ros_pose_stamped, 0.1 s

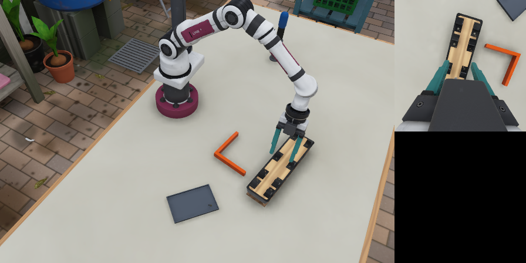R 469 -111 865, 2 -31 -95, -100 1 -2, 55. Camera 539 -804 1764, -31 55 -78, 87 49 1
pose: {position: {x: 0.4688, y: -0.1106, z: 0.8654}, orientation: {x: 0.694, y: -0.702, z: 0.118, w: 0.102}}
gripper: {position: 0.0548}

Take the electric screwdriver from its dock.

pose: {position: {x: 0.4457, y: -0.0675, z: 0.8765}, orientation: {x: 0.774, y: -0.618, z: 0.119, w: 0.076}}
